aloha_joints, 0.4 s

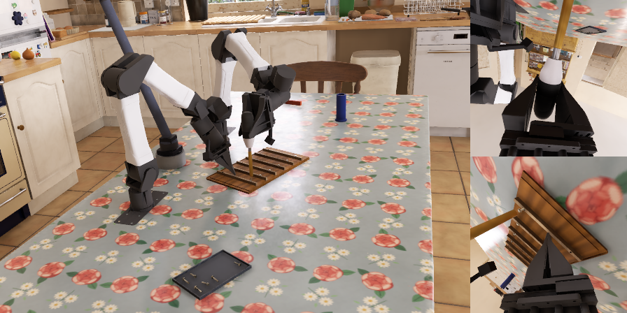R joints 64 -5 137 26 109 -53, 262 -86 791, 45 18 -87, -80 -36 -48, 0. L joints 40 21 100 -1 21 -28, 325 -117 929, -36 -92 -17, 93 -37 1, 36. Camera 767 -1321 1389, -34 86 -38, 94 34 -7
[0.693, 0.362, 1.744, -0.024, 0.363, -0.491, 0.48, 1.121, -0.085, 2.391, 0.446, 1.901, -0.933, 0.00]

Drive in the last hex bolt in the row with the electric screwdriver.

[0.695, 0.366, 1.765, -0.049, 0.365, -0.488, 0.45, 1.121, -0.085, 2.391, 0.446, 1.902, -0.933, 0.00]
